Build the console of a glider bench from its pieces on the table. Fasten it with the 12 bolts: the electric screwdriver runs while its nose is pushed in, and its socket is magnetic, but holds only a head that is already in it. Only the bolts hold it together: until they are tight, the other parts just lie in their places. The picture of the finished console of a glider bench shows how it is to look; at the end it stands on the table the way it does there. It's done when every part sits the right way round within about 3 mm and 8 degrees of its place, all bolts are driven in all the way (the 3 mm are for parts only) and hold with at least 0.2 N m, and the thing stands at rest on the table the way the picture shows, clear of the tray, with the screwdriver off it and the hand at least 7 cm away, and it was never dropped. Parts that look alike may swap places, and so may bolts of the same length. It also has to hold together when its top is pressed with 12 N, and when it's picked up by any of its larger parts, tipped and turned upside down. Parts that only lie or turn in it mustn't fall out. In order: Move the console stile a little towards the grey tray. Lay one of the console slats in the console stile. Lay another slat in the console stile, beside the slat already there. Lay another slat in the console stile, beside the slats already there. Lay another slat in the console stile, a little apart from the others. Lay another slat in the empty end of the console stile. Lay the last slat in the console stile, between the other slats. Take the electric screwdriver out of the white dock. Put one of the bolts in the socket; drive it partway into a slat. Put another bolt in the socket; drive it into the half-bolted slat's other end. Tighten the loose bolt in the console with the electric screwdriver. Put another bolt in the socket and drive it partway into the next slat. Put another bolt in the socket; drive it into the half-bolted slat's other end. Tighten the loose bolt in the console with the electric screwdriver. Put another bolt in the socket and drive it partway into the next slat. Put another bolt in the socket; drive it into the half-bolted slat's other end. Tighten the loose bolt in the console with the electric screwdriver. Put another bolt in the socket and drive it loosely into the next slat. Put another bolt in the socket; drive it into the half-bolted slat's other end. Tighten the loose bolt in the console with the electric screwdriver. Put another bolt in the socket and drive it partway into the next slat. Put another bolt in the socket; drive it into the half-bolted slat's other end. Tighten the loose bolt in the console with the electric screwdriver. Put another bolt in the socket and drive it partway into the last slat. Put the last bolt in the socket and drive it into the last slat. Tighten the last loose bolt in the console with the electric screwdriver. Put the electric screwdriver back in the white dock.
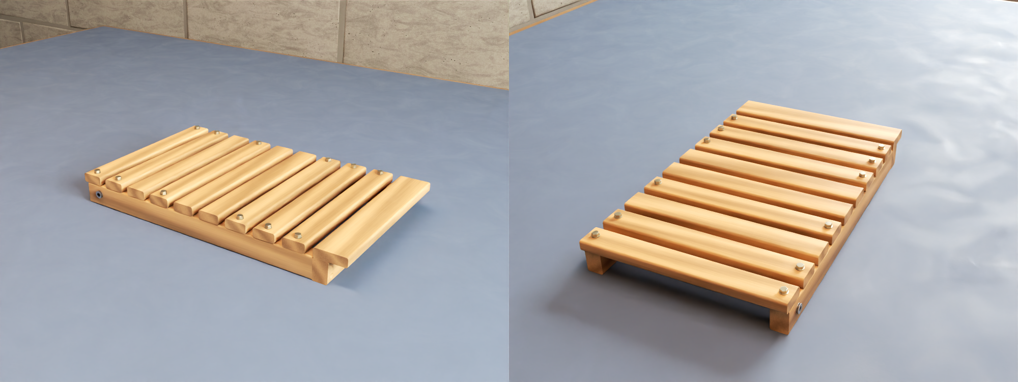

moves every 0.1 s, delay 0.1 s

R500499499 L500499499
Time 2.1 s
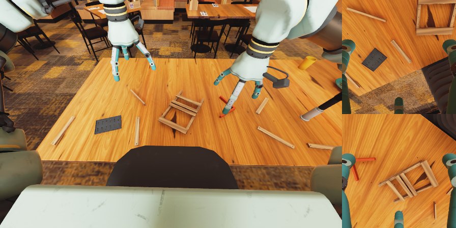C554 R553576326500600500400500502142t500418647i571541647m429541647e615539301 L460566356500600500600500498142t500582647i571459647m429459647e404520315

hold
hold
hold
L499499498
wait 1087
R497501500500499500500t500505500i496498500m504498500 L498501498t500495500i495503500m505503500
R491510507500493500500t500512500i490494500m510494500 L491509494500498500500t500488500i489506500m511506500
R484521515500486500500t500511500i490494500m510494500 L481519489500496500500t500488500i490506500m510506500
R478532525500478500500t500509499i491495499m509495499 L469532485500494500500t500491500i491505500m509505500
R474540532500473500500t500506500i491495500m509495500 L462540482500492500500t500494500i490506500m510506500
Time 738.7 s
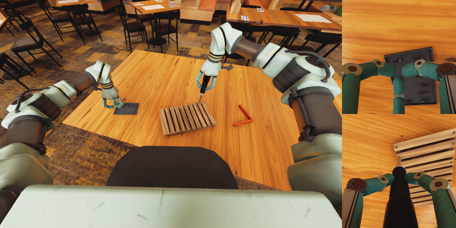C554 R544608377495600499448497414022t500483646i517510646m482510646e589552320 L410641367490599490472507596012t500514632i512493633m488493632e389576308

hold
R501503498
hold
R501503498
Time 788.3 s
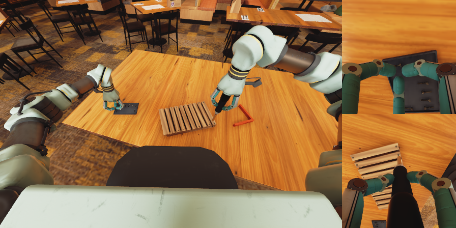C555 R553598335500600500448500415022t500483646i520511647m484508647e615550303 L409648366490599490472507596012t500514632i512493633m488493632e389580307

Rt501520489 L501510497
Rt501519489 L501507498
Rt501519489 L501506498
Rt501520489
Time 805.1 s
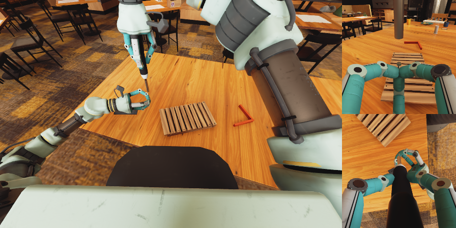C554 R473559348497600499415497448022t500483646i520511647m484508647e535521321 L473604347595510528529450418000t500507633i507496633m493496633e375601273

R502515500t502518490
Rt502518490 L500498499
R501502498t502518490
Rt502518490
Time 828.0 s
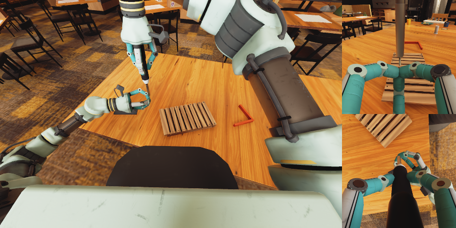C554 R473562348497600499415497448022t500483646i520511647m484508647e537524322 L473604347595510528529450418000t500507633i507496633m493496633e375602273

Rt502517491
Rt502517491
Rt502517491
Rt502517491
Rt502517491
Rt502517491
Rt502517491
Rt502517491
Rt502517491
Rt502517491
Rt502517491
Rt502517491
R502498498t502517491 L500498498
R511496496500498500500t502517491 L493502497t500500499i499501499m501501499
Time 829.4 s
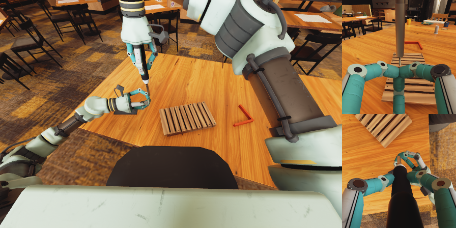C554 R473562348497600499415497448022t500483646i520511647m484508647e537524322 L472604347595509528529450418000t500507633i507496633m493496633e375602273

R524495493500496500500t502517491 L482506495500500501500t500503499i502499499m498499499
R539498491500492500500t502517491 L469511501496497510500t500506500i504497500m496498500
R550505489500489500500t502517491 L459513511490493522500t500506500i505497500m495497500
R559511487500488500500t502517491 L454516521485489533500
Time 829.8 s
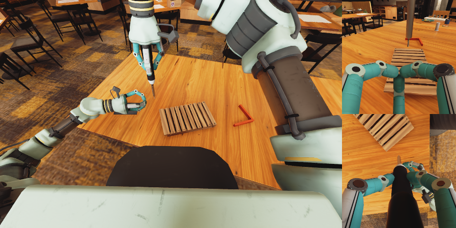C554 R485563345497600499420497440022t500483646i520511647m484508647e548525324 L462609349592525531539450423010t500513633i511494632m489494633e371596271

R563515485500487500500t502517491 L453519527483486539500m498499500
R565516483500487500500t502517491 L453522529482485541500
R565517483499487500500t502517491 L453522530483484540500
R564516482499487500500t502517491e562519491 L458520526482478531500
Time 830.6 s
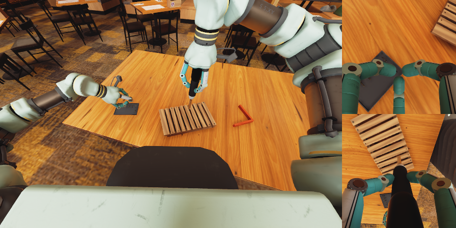C554 R527576335496600499442497419022t500483646i520511647m484508647e591537318 L435625365539583540592464483012t500514632i512493633m488493633e368575285

R547526489499490499500t502517491i471484480 L480516512484455503500
R533532493499493499500t502517491 L479516513484455503500
R519536496t502517491 L480516513484454502500
R508539497t502517491i471484481m525490485 L481516513484454502500
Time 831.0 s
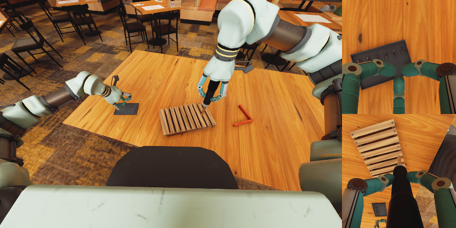C554 R537585333497600498448496415022t500483646i520511647m484508647e602544312 L428631369519590539589468531012t500514632i512493633m488493633e372576291

R502540497t502517491 L481515513484455503500
R500537497t502517491 L480515514484455503500
R501532497t502517491 L479517515484456503500
R501525498t502517491 L480516515485458503500
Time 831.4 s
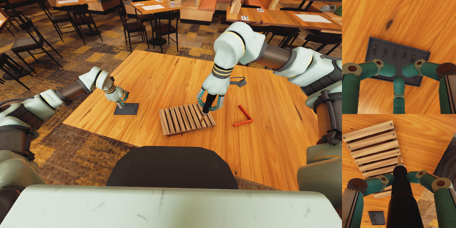C555 R537599333497600497448496415022t500483646i520511647m484508647e604552312 L421637373499597525561480577012t500514632i512493633m488493633e381577300

R501517498t502517491 L482514513486462502500
R500509499t502517491 L487509508490473502500
R500503499t502517491 L493504503495485501500
Rt502517491
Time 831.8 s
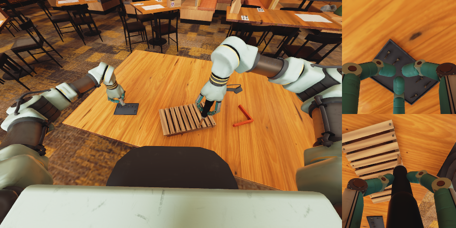C555 R537604332497600497448496415022t500483646i520511647m484508647e604556311 L416641376491599510530493595012t500514632i512493633m488493633e388577307

Rt502517491
Rt502517491
Rt502517491
Rt502517491
Rt502517491
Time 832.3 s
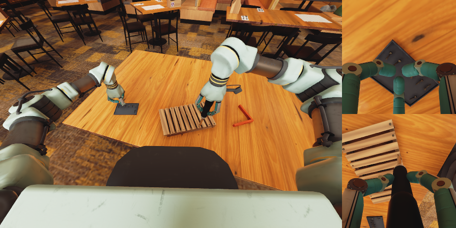C555 R537604333497600498448497415022t500483646i520511647m484508647e604556311 L415641376491599510529493595012t500514632i512493633m488493633e389577308

Rt502517491
Rt502517491
Rt502517491
Rt502517491
Rt502517491
Rt502517491
Rt502517491
Rt502517491
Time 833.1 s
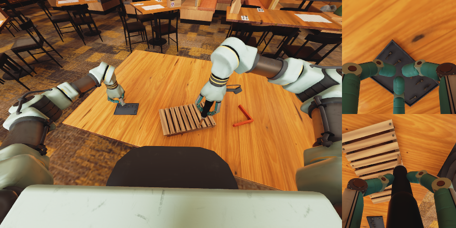C555 R537604333497600498448497415022t500483646i520511647m484508647e604556311 L416641376491599510530493595012t500514632i512493633m488493633e389577308

Rt502517491
Rt502517491
Rt502517491
Rt502517491
Rt502517491
Rt502517492
Rt502517492
Rt502517491
Rt502517491
Rt502517491
Rt502517491
Rt502517491
Rt502517491
Rt502517491
Rt502517491
Rt502517491
Rt502517491
Rt502517491
Rt502517491
Rt502517491
Rt502517491
Rt502517491
Rt502517491
Rt502517491
Rt502517491
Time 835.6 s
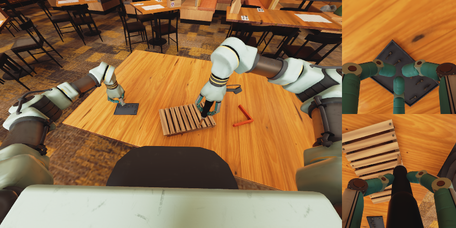C555 R537604333497600498448497415022t500483646i520511647m484508647e604556311 L416641376491599510530493595012t500514632i512493633m488493633e389577307

Rt502517491
R500498499t502517491
R500499500t502517491
R500500501t502517491
R500501501t502517491
R500501500t502517491
R500501499t502517491
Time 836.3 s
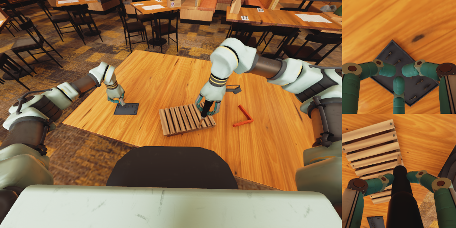C555 R537605333497600497448496415022t500483646i520511647m484508647e604556311 L415641376491599510530493595012t500514632i512493633m488493633e389577307

R500501499t502517491
R501501498t502517491
R501501498t502517491
R502502498t502517491
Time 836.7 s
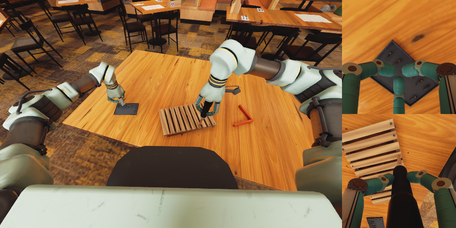C555 R537606333497600498448497415022t500483646i520511647m484508647e604557311 L416641376491599510530493595012t500514632i512493633m488493633e389577307

R501502499t502517491
Rt502517491
Rt502517491
Rt502517491
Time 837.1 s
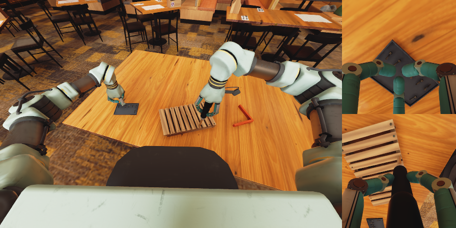C555 R537607333497600498448497415022t500483646i520511647m484508647e604558311 L416641376491599510530493595012t500514632i512493633m488493633e389577307

Rt502518490
Rt502518490
Rt502517491i471485481
Rt502517491
Rt502517491
Rt502517491
Rt502517491
Rt502517491
Rt502517491i471484481
Rt502517491
Rt502517491
Rt502517491
Rt502517491m524490485
R500499498t502517491
Rt502517490
R501500499t502517490
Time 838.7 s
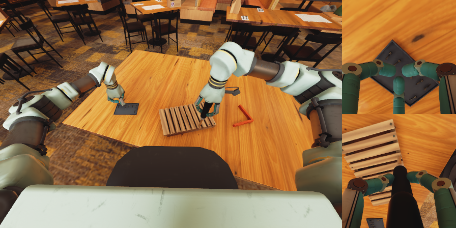C555 R537607333497600498448497415022t500483646i520511647m484508647e604558311 L416641376491599510530493595012t500514632i512493633m488493633e389577307

R501501499t502517490
R501501499t502517491
Rt502517491
Rt502517491
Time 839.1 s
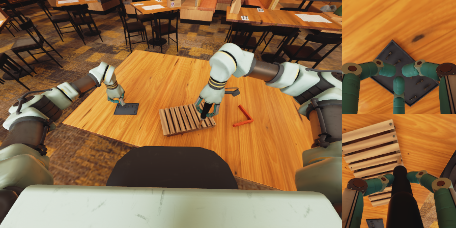C555 R538608333497600498448497415022t500483646i520511647m484508647e605558311 L416641376491599510530493595012t500514632i512493633m488493633e389577308

Rt502517491
Rt502517491
R501499499t502517491
Rt502517491
Rt502517491
Rt502517491
Rt502517491
Rt502517491
Rt502517491
Rt502517491
Rt502517491
Rt502517491
Rt502517491
Rt502517491
R501499498t502517491
R501499497t502517491
Rt502517491i471484480
Rt502517491
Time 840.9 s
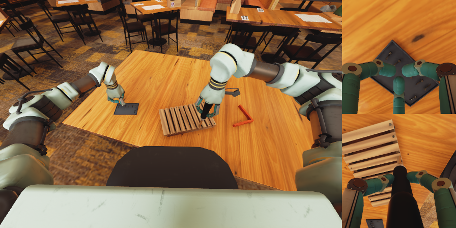C555 R538608333497600498448497415022t500483646i520511647m484508647e605558311 L416641376491599510530493595012t500514632i512493633m488493633e389577308

R501498498t502517491
Rt502517491
Rt502517491
Rt502517491
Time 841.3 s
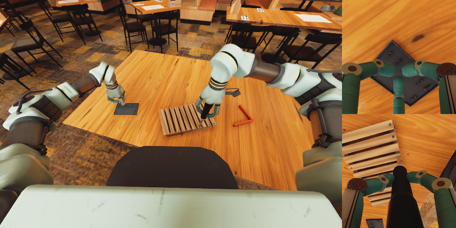C555 R538608333497600498448497415022t500483646i520511647m484508647e605558311 L416641376491599510530493595012t500514632i512493633m488493633e389577308

Rt502517491
Rt502517491
Rt502517491
Rt502517491
Rt502517491
Rt502517491
Rt502517491
Rt502517491
Rt502517491
Rt502517491m525491485
Rt502517491
Rt502517491
R500499499t502517491i471484481
R499499500t502517491
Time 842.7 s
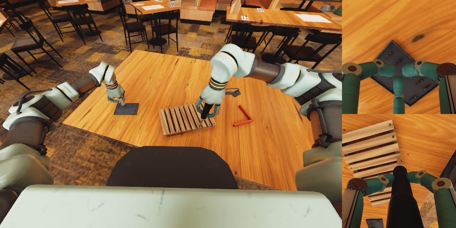C555 R538608333497600498448497415022t500483646i520511647m484508647e605558311 L415641376491599510530493595012t500514632i512493633m488493633e389577308

R499500500t502517491
R500502500t502517491
R501503499t502517491
R501504499t502517491
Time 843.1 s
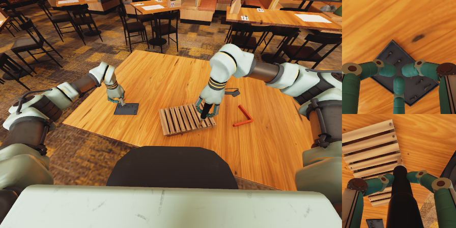C554 R538609333497600498448497415022t500483646i520511647m484508647e605559311 L416641377491599510530493595012t500514632i512493633m488493633e389577308

R501504499t502517491
Rt502517491
R501503499t502517491
R501503499t502517491
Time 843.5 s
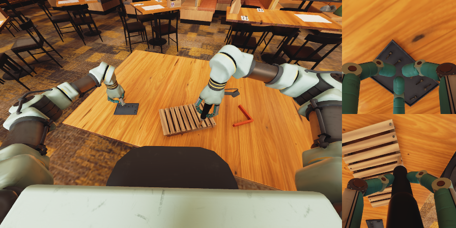C554 R538609333497600498448497415022t500483646i520511647m484508647e605559311 L416641377491599510530493595012t500514632i512493633m488493633e389577308

Rt502517491
R501503499t502517491
R501503499t502517491
Rt502517491
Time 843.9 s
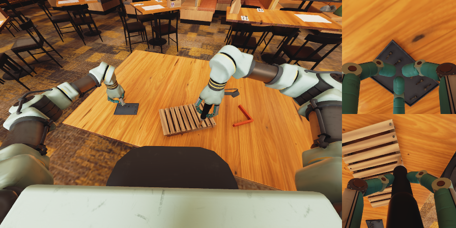C554 R538609333497600498448497415022t500483646i520511647m484508647e605559311 L416641377491599510530493595012t500514632i512493633m488493633e389577308

R500503500t502517491
Rt502517491
R500503499t502517491
Rt502517491i471484481
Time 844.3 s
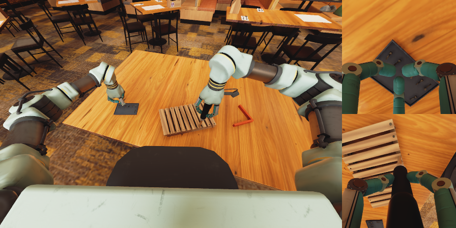C554 R538610334497600497448496415022t500483646i520511647m484508647e605559311 L416641377491599510530493595012t500514632i512493633m488493633e389577308

Rt502517491
Rt502517491
Rt502517491
Rt502517491
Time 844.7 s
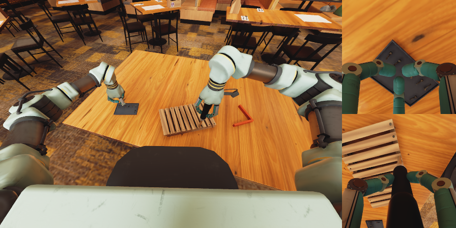C554 R538610334497600497448496415022t500483646i520511647m484508647e605559311 L416641377491599510530493595012t500514632i512493633m488493633e389577308

Rt502517491
Rt502517491
Rt502517491m524490485
Rt502517491
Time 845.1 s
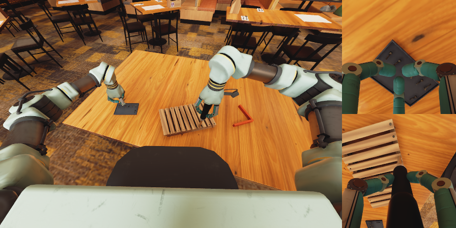C554 R538610334497600497448496415022t500483646i520511647m484508647e605559311 L416641377491599510530493595012t500514632i512493633m488493633e389577308

Rt502517491
Rt502517491
Rt502517491
Rt502517491
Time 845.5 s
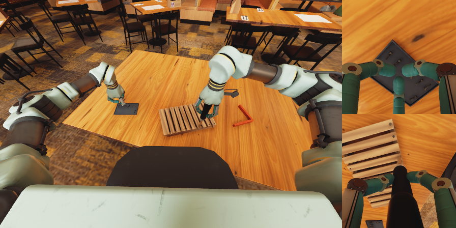C554 R538610333497600497448496415022t500483646i520511647m484508647e605559311 L416641377491599510530493595012t500514632i512493633m488493633e389577308

R501499499501500501500t502517491
R503496498501500502500t502517491
R509495498501500507500t502517491
R516496497502500513500t502517491
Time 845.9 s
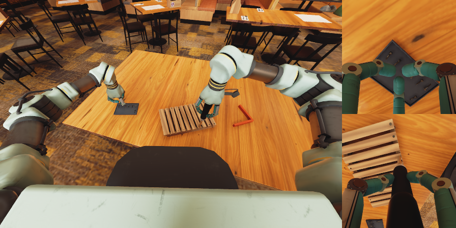C555 R539609333494600498448495415022t500483646i520511647m484508647e606560310 L416641376491599510530493595012t500514632i512493633m488493633e389577308

R523499496502500519500t502517491 L501498499
R528501494503500522500t502517491
R530503494503500524500t502517491
R530505495503500524500t502517491
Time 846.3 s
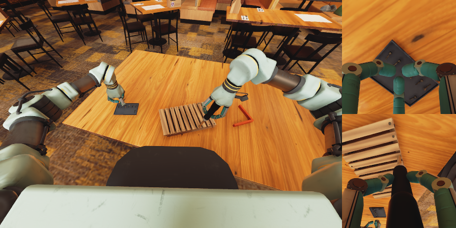C555 R547610332469595501451485414022t500483646i520511647m484508647e620567295 L415641376491599510530493595012t500514632i512493633m488493633e388577308

R526504496503500521500t502517491
R522501497502500516500t502518491
R514492497t502518491
R506482498500500500500t502517491
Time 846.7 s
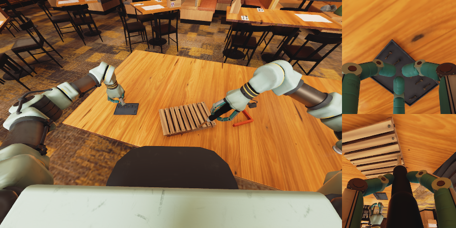C554 R553610331454589502454478414022t500483646i520511647m484508647e629571281 L415641377491599510530493595012t500514632i512493633m488493633e388577308

R494475499499500491500t502517491
R483471501498500483500t502518491
R474472503498500479500t502518491
R469474504498500476500t502518491
